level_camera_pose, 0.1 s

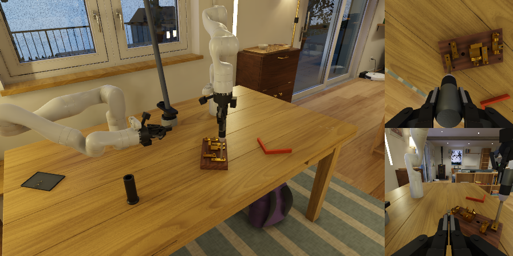R -131 513 944, 81 11 57, 57 0 -82, 2. L 111 464 883, 1 100 -1, 29 1 96, 31. Camera 687, -1 48 88, 100 3 0
R467628486581511557557500418002 L528616471501600499529501596031

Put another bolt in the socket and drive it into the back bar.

R468628486582511557557499418000 L528617471501600499529501596000
